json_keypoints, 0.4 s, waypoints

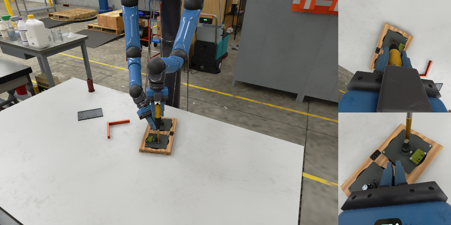R 623 198 57, 35 66 -67, 88 -47 0, 9. L 703 251 209, 14 7 -99, 47 -88 0, 31. Base. Camera 1494 615 791, -78 -30 -55, -37 93 1
{"right": {"points": [581.3, 119.2, 137.1, 610.2, 204.6, 56.6, 635.6, 191.2, 56.6]}, "left": {"points": [686.3, 242.4, 328.0, 714.5, 228.3, 209.5, 690.6, 272.9, 209.3]}, "base": [0.0, 0.0, 0.000]}

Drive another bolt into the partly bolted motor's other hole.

{"right": {"points": [581.1, 118.9, 136.9, 609.7, 204.7, 56.7, 635.8, 191.1, 56.8]}, "left": {"points": [685.6, 242.1, 326.6, 706.6, 241.5, 208.0, 697.2, 259.2, 207.9]}, "base": [0.1, 0.8, 0.000]}
